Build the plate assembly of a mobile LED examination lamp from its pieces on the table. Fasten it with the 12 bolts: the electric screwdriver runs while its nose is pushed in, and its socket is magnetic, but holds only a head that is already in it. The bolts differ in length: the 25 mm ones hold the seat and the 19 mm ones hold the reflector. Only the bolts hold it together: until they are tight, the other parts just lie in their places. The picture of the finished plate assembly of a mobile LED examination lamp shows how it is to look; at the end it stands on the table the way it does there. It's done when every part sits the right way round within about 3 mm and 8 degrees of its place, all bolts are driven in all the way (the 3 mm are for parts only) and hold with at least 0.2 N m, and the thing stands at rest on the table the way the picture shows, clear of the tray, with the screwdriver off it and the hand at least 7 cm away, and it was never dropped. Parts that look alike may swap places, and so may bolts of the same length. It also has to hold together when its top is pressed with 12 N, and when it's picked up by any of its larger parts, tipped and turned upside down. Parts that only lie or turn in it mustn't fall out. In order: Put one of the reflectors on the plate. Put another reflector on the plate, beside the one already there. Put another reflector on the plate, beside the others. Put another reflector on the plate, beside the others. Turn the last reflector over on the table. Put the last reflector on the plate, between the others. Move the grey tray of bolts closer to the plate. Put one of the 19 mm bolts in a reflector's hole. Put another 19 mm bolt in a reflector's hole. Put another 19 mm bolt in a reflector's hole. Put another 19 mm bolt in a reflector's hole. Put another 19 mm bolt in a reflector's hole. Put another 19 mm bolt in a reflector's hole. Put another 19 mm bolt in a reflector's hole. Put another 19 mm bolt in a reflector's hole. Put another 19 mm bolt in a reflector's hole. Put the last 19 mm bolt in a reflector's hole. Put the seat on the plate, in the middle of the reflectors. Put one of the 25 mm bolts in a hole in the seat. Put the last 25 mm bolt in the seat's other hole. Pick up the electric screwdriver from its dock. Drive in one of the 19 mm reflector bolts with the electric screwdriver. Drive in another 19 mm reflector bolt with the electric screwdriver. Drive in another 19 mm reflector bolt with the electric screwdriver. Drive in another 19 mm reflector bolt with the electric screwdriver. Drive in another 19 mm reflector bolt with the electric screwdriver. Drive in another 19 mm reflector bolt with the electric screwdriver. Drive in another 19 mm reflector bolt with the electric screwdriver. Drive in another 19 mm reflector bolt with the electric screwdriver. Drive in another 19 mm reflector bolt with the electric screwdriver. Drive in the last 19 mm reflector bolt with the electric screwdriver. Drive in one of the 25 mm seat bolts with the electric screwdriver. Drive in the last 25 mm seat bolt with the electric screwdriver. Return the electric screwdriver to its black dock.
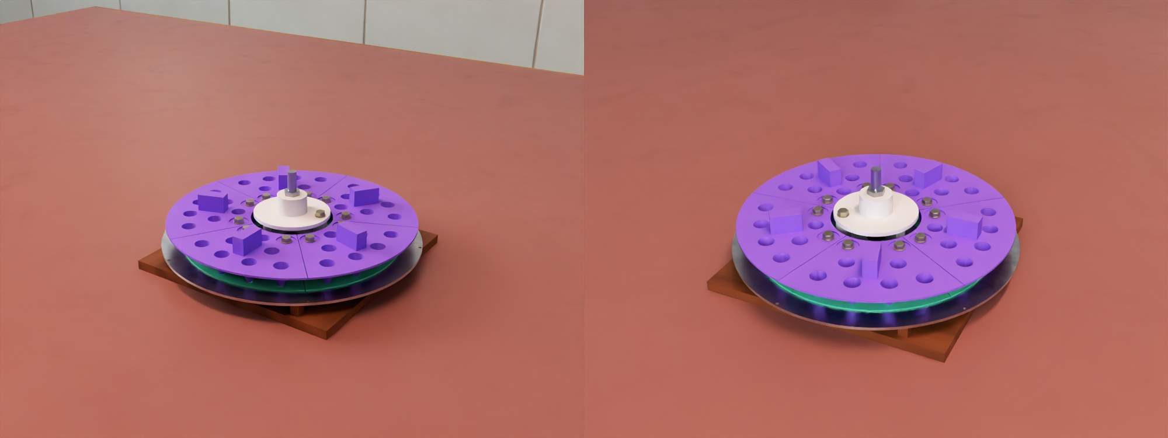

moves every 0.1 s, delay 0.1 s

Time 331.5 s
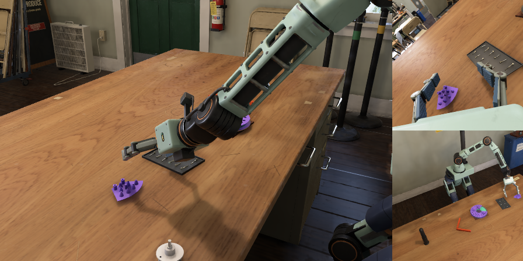C525 R468605448440557556575518563108e569500401

R485500467511477496500
R486500470510480497500
R489501476508484497500
R493501484506489498500
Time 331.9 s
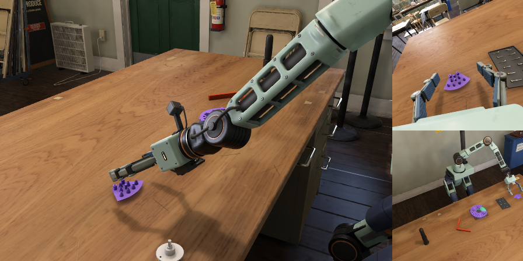C525 R463605436428554544553502585108e573505392

R496500491503493499500
hold
hold
hold
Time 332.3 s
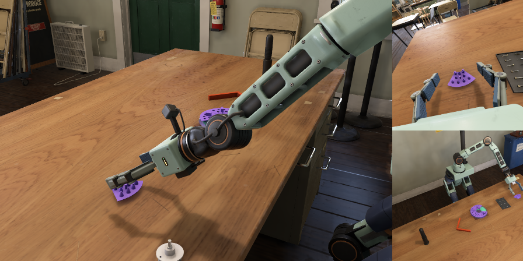C525 R462605433426553541548500588108e574506391

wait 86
R500501500
R500504499
R501508499
R502513499
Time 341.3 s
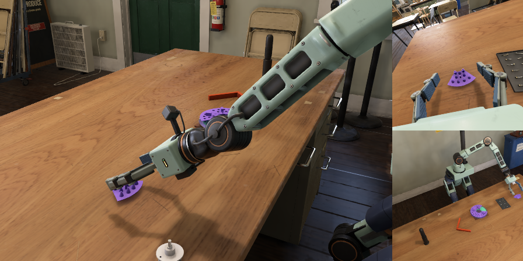C525 R462607433426553541548500588108e574507391

R502517500501499500500
R501518500
R501518501
R501515501
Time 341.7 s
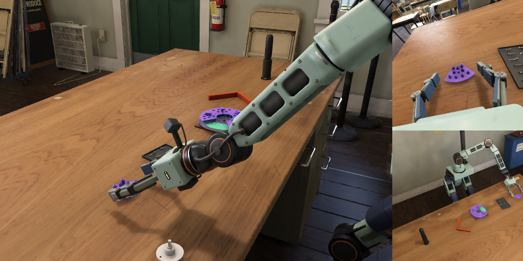C525 R462615433425553541547499588108e571512390

R502511500
R501506499
R500503499
hold
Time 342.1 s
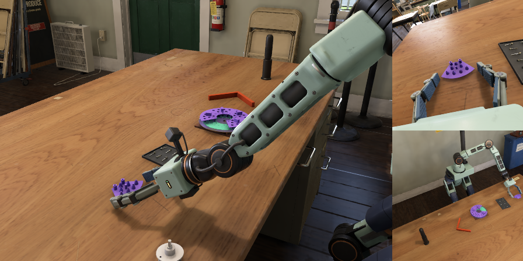C525 R463618433425553541547499588108e571515390

hold
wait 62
R500500500500500500485
hold
hold
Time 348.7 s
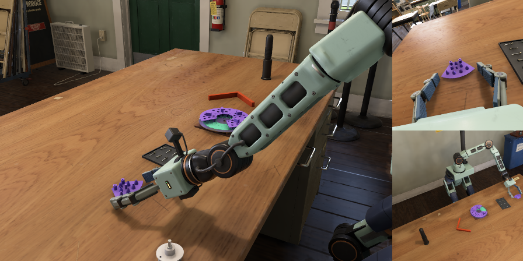C525 R463618433425553541547499588100e571514390

hold
hold
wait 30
R500498500
R501494500
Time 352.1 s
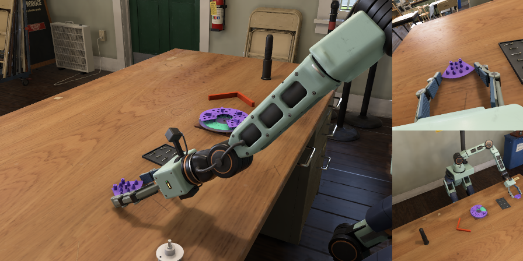C525 R463618433425553541547499588094e571514390

R501488500499501501500
R501483499498502502500
R502480500496504505500
R503479500493506508500
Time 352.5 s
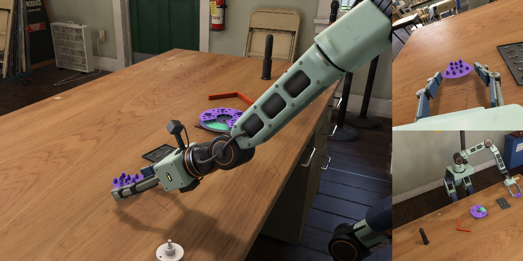C525 R464611433425551541550504587094e573509391

R505481501489509512500
R507483501486512516500
R508485501485514517500
R508486500484514518500e507498495
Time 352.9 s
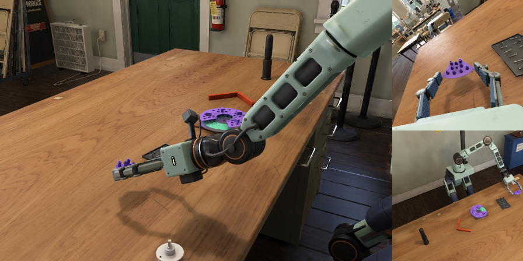C525 R467602433421542546561536571094e575504391

R509488501484514518500
R509488500485515518500
R509489500484515518500
R508492499484514517500
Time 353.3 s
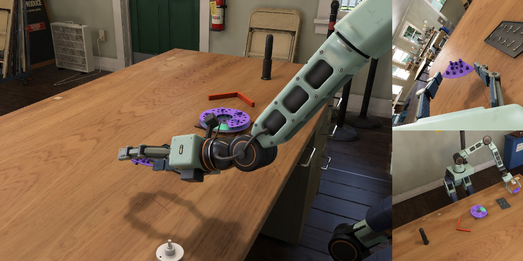C525 R470598433422533553560564548094e577504389

R508493500484514517500
R508493500485514518500
R509495501485515518500
R509497500484515518500
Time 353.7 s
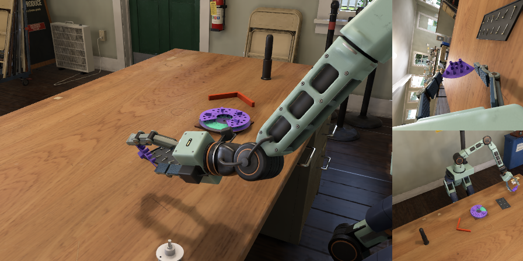C525 R474595433426527562546587518094e578506388

R509498500484514518500
R509498501484514518500
R509498501485514517500
R509499500485514517500
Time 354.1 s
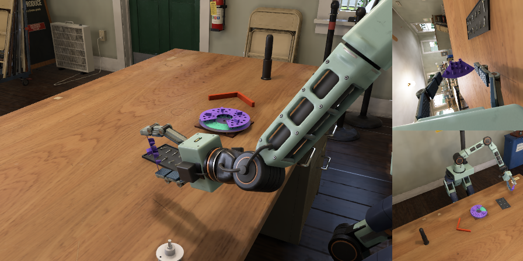C525 R478594433434524571521597487094e578508387

R509499500484514518500
R509499500484514518500
R509499500484514518500
R509499500484514517500
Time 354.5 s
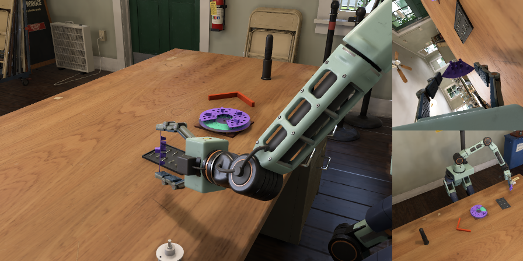C525 R482594433443525578489592462094e578508386

R509501500484514517500
R508503500484515518500
R508506500484515517500
R508506500484514517500
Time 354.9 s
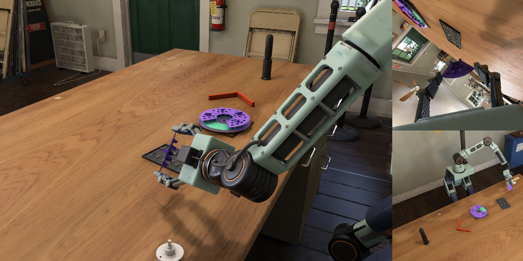C525 R486595433455533583453570447094e577508387

R509507500484514518500
R509508500484514518500
R509509500485514517500
R509510500484514517500
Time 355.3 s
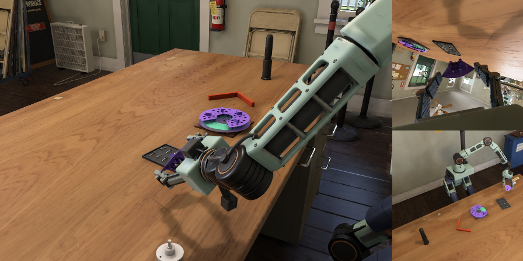C525 R490599433462540583428544446094e577508387

R509512500484514517500
R509512501485513517500
R507514500487512515500
R505516499489509511500
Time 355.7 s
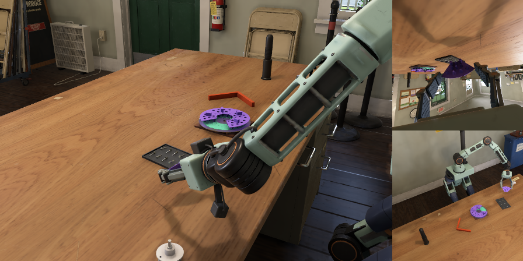C525 R493604433467549580411512456094e578507387

R504517499492506508500
R503516499495504505500
R503514497
R502510496
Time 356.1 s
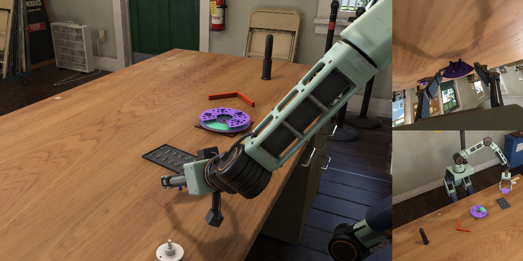C525 R495611432468553578408501461094e577509386

R502506494
R502505493
R503505493
R502506493
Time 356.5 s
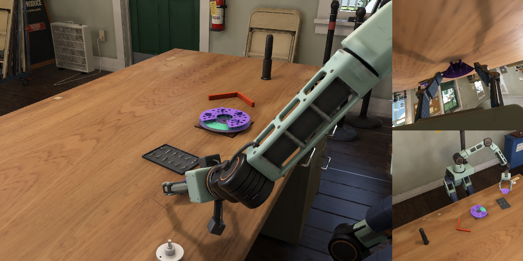C525 R496613430468553578408501461095e577511385

R502507494
R502507495
R501507496
R501507497
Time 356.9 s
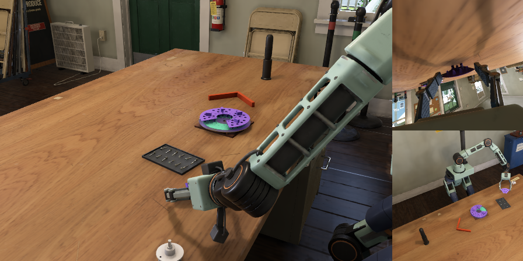C525 R497615427468553578408501461095e578513384

R500506497
R500505498
R500504498
R501503499
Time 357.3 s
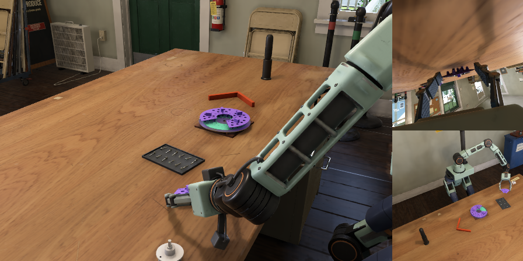C525 R497617426468553578408501461095e578515383

hold
hold
hold
hold
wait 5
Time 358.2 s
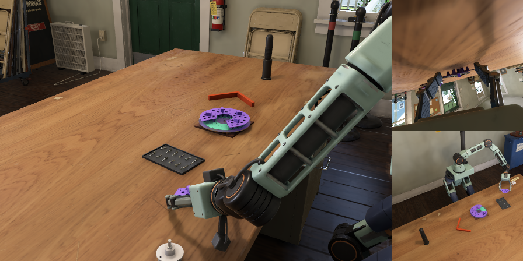C525 R497618426468553578408501461094e578515383

hold
R500500500500500500513
hold
hold
hold
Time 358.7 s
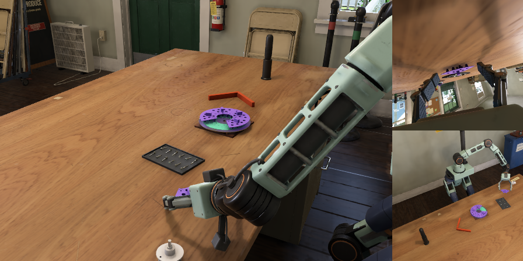C525 R497618426468553578408501461108e578515383

hold
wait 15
R500498500
R500494500
R500488500
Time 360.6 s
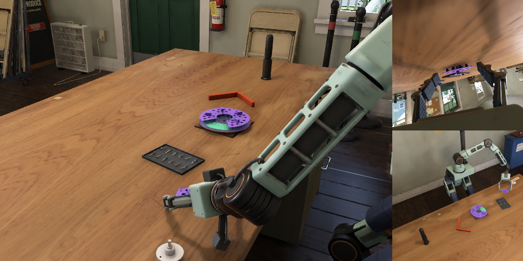C525 R497616426468553578408501461108e578514383

R500483500499500500500
R500482500496501499500
R500484501493501497491
R499488503489501496500
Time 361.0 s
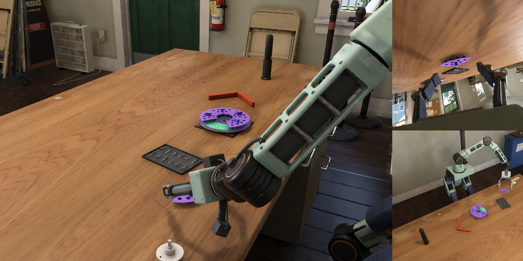C525 R497609426469558575408501461106e579505387

R499492503486501495473
R498494503485502494500
R499496504484502494469
R499497503484501494500
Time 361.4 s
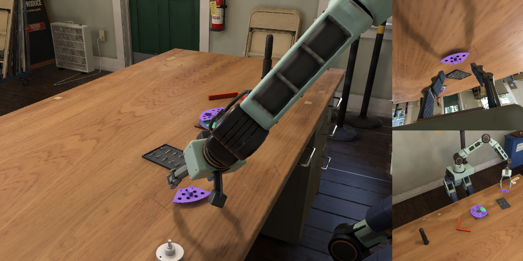C525 R497606428477578558407500464061e576493400

R499497503484501494468
R499497503484502494500
R498497503483502494474
R498497503483501494500
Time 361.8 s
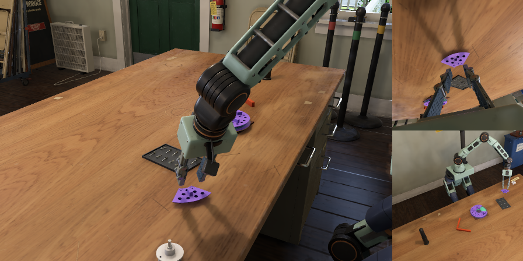C525 R497605429484590541406499465026e573485415

R499497503483501494500
R499497503483502493500
R498497503483502493500
R498497503484501494500
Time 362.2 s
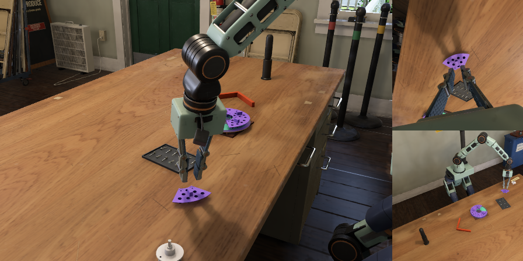C525 R496604430494598518405500468021e569482432

R499497503485501495500
R499498502489501496500
R500499501493500497500
R500499500496500499500
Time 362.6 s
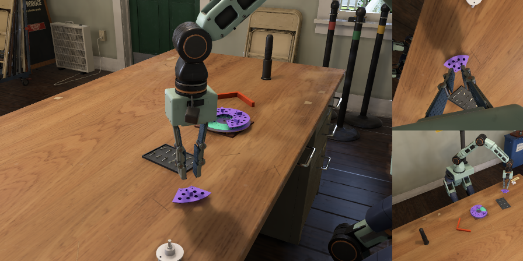C525 R496603431500600501405500468021e567483442

hold
R500500500
hold
hold
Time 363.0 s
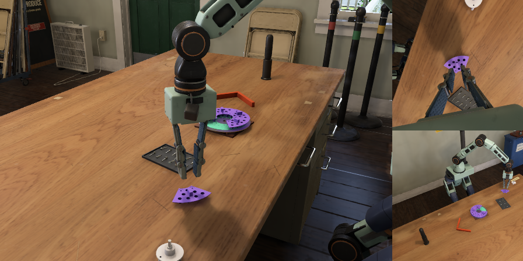C525 R496602431500600500405500469021e567483443

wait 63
R500501500
R501504500
R501508499
R500513499
R500515499
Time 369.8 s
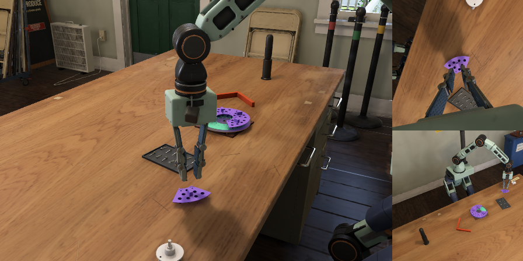C525 R496605430500600500405500469021e566484443

R500516499500501499500
R500515499
R500513500500500500500
R500509500
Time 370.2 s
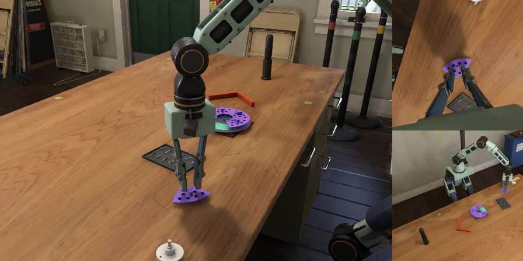C525 R496612430501600500405501469021e563488442

R500505500
R499502499
R500501500
hold
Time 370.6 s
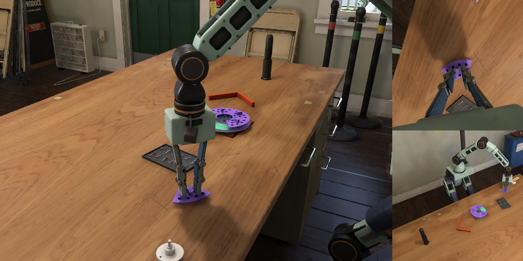C525 R496614430501600500405501469021e563488442

hold
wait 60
R500500500500500500486
hold
hold
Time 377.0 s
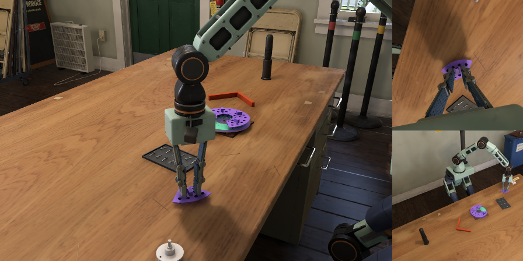C525 R496614430501600500405501469012e563488442

hold
hold
R500500500500500500497
hold
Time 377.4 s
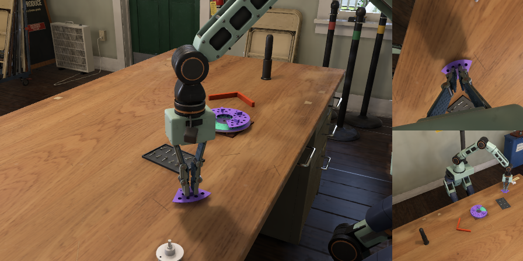C525 R496614430501600500405501469007e563488442

hold
hold
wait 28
R500499500
R500495500
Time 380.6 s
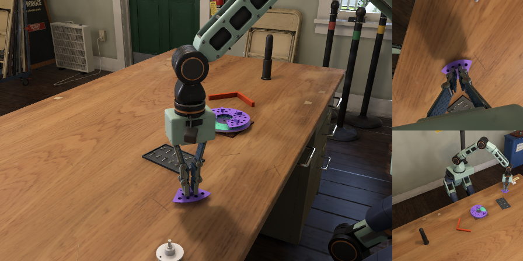C525 R496613430501600500405501469007e563488442

R501490501
R501485504500501500500
R500481508500502500500
R499478515500504500500
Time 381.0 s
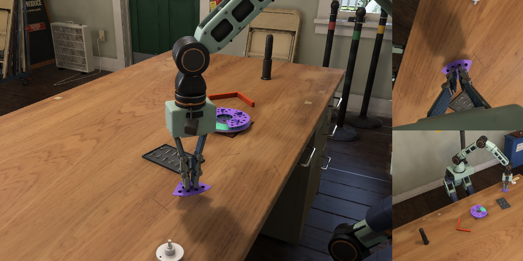C525 R496608432500600500404500470007e565485443

R499476524500507500500
R499477535500510499500
R499479544500512499500
R499481548500513500500
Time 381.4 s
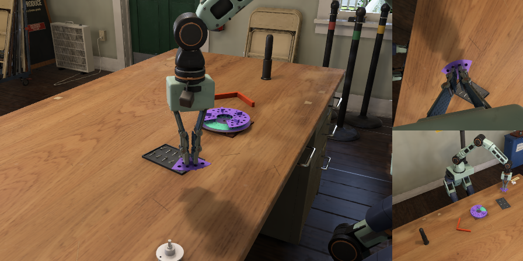C525 R495598446501600500401501484007e569481448

R501483548500514500500
R503488550500514500500
R505492552500514500500
R508496553501514500500
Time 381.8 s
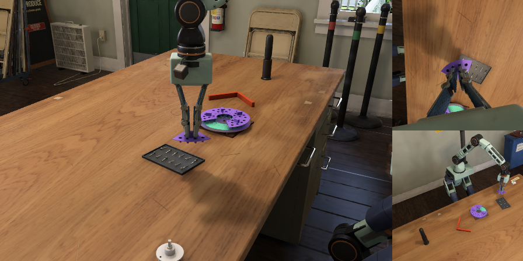C525 R497592471500600499400500508007e572478456

R510498552501514499500e503499521
R512500549500515499500
R514502549500515500500
R514504548500514500500
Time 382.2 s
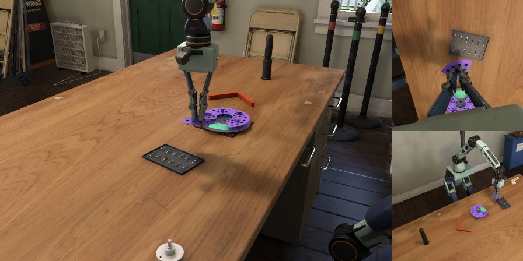C525 R503592493501600499405501530007e574478465

R515508547501514500500
R517513546501514500500
R518517542500513500500
R518519539500512500500
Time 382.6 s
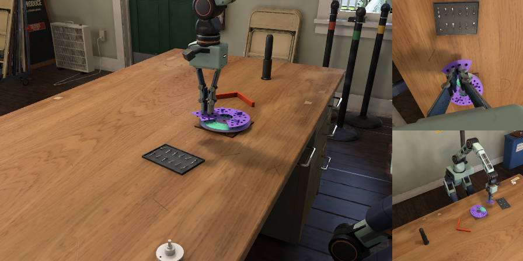C525 R510598512501600499413501549007e574481473

R516519532501510500500
R512517523501507500500
R507515515500504501500
R503511508
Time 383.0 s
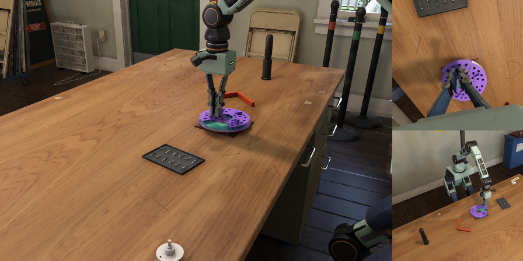C525 R514605521500600499418501557007e573485479

R501506502501501500500
R500502500
hold
hold
